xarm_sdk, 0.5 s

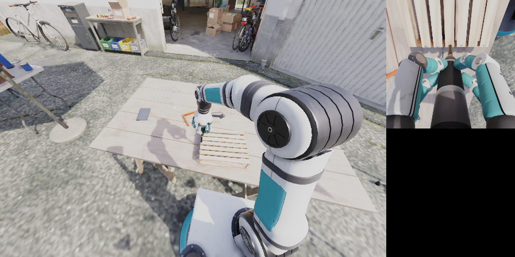R 487 256 983, 0 -2 -100, -68 73 -1, 29, tips 0 -22 145, 21 -7 145, 13 18 144, -14 18 144, -22 -7 145. Base. Head 13 51. Camera 16 205 1577, 61 14 -78, 22 -97 0
arm.set_servo_cartesian([487.1, 256.3, 983.2, -179.4, -0.9, -137.1])
arm.set_gripper_position(154)
arm.move_thumb(0.0, -22.3, 144.9)
arm.move_index(20.9, -6.9, 144.9)
arm.move_middle(12.6, 18.2, 144.4)
arm.move_ring(-13.6, 17.9, 144.0)
arm.move_little(-21.6, -6.8, 144.9)
base.move(0.0, 0.0, 0.0)
head.move(12.9, 51.2)

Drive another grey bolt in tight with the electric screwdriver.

arm.set_servo_cartesian([489.0, 257.7, 983.2, -179.4, -1.1, -137.2])
arm.set_gripper_position(73)
arm.move_thumb(1.0, 5.4, 125.1)
arm.move_index(-14.1, 7.8, 115.9)
arm.move_middle(-8.0, -13.2, 116.4)
arm.move_ring(10.5, -13.1, 113.0)
arm.move_little(16.4, 3.2, 113.9)
